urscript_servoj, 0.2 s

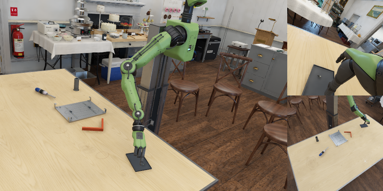R joints -28 51 72 -18 77, 297 -600 817, 10 -9 -99, 75 -65 14, 63, tips 15 -7 124, 15 98 125, 7 43 74, -10 40 66. Torso joints 843. Base. Camera 926 -1499 1657, -55 73 -40, 75 64 15
servoj([-0.4957, 0.8944, 1.2515, -0.3161, 1.3389])
rq_move(87)
set_thumb([0.015, -0.007, 0.124])
set_index([0.015, 0.098, 0.125])
set_middle([0.007, 0.043, 0.074])
set_ring([-0.010, 0.040, 0.066])
set_torso([0.843])
set_base([0.000, 0.000, 0.0000])

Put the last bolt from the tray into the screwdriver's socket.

servoj([-0.4740, 0.8658, 1.2691, -0.4330, 1.3872])
rq_move(127)
set_thumb([0.015, 0.003, 0.125])
set_index([0.015, 0.087, 0.121])
set_middle([0.007, 0.044, 0.074])
